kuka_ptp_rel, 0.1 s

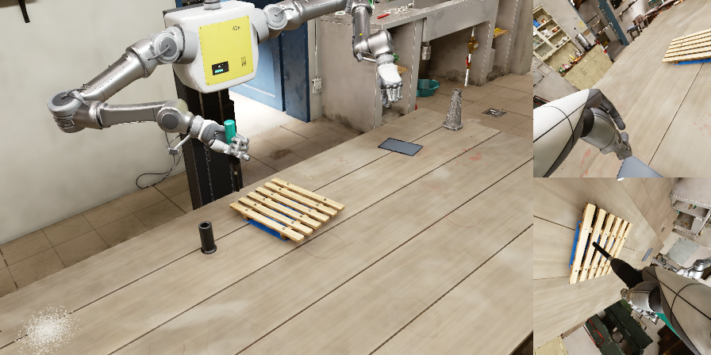R joints 15 76 -27 133 66 -28 -98, 599 -277 266, 95 20 -24, -29 84 -46, 0, tips 25 83 119, 25 77 89, 6 49 77, -12 46 76. L joints 38 95 -59 127 60 -34 35, 542 396 204, 0 0 -100, -91 42 0, 0, tips 18 -39 123, 19 -62 124, 7 -47 80, -11 -44 71. Torso joints 747. Base. Camera 1603 -912 876, -71 50 -50, 61 79 -7

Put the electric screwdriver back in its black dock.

R: PTP_REL {A1 -1.88, A2 1.31, A3 1.76, A4 -1.03, A5 -0.44, A6 1.20, A7 1.41}
L: GRIP(0.6)
